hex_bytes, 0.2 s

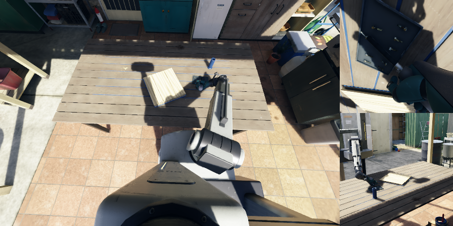R 215 834 611, -95 -1 33, -7 98 -16, 0, tips 35 65 102, 18 32 74, 5 29 74, -8 26 68, -20 27 70. Base. Camera 884, 0 93 36, 100 0 0

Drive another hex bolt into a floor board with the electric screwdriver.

800800800800800800FFF8017F3806800800800800800800800800800800800800800800800
